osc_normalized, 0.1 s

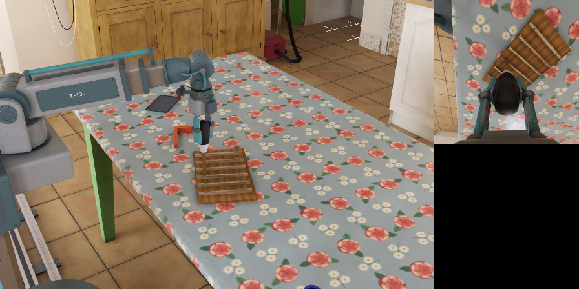R 536 -188 164, 0 0 -100, 96 28 0, 36. Base. Camera -124 -1386 914, 44 75 -50, 86 -52 -2

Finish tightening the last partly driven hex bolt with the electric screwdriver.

[-0.001, 0.003, 0.002, 0.000, 0.000, 0.000, 0.58, 0.000, 0.000, 0.000]
